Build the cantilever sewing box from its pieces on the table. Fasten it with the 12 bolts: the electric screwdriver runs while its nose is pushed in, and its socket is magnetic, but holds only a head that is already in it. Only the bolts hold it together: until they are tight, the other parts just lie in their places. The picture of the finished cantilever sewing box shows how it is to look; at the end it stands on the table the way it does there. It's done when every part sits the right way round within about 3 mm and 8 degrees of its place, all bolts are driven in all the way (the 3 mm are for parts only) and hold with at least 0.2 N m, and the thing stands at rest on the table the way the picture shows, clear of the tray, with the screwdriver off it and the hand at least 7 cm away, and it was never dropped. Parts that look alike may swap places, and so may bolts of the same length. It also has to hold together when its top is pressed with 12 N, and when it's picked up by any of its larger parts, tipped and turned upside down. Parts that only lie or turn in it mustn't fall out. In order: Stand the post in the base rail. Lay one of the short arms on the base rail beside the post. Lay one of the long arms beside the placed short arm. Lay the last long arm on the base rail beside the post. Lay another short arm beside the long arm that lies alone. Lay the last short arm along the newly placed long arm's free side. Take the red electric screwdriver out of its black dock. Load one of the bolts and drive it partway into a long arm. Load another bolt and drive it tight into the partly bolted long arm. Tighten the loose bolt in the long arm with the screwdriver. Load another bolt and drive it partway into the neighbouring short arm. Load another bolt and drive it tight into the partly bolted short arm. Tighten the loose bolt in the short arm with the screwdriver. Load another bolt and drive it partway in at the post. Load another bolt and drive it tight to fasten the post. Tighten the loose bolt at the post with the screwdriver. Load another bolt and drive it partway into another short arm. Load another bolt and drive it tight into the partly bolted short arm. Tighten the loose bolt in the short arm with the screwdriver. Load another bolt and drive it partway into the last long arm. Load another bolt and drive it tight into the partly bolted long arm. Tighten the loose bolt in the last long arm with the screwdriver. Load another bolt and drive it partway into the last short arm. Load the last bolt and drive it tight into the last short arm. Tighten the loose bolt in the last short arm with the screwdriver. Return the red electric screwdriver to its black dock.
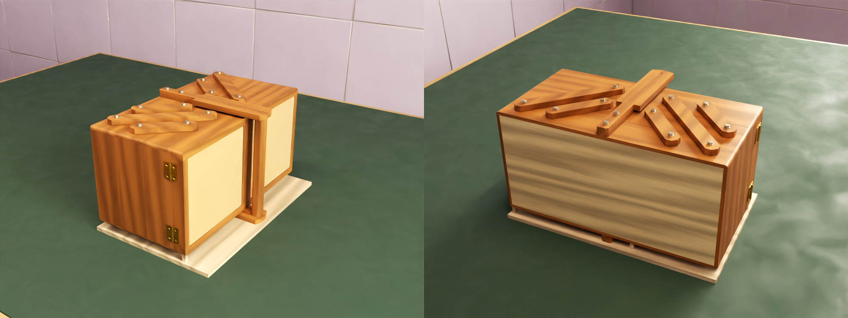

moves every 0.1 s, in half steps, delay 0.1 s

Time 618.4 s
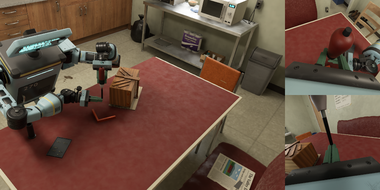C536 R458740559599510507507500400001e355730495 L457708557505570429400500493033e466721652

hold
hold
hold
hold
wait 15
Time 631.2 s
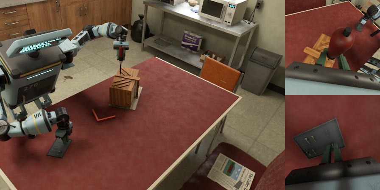C536 R408791513500600500532500595010e336746486 L480715646505570428400500493033e413699722

R500504500
R499504502 L501498503
L499498504
R499502502 L497498501
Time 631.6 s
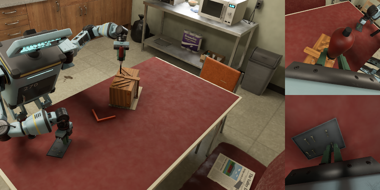C536 R408792513500600500532500595010e336746486 L480715647505570428400500493033e413699722

R500502500 L496498499
R500502500 L496500499
R500504500 L499500497
L501498498
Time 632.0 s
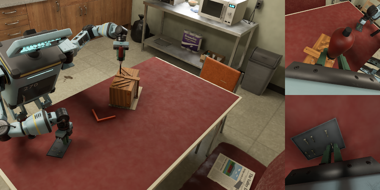C536 R408793513500600500532500595010e336746486 L480716646505570428400500493033e412699722

R500502500
R500502500 L502498501
R500504500 L501498503
L499500504
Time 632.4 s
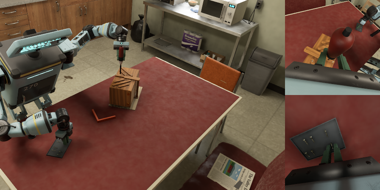C536 R408793513500600500532500595010e336746487 L480716646505570428400500493033e413699722

R500504500
R500504500 L497500501
R500504500
R500504500
